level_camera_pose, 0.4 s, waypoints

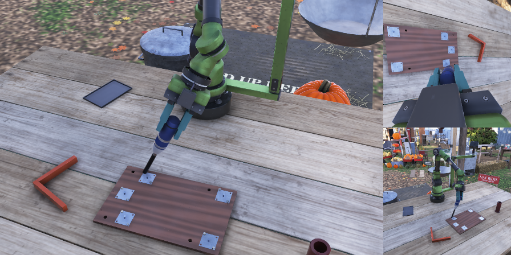R -59 561 675, -46 84 -28, -89 -43 17, 34. Camera 1502, -1 64 77, 100 1 0
R485640419454584472411457517034

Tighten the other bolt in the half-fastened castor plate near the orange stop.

R484636418459587471409462516000
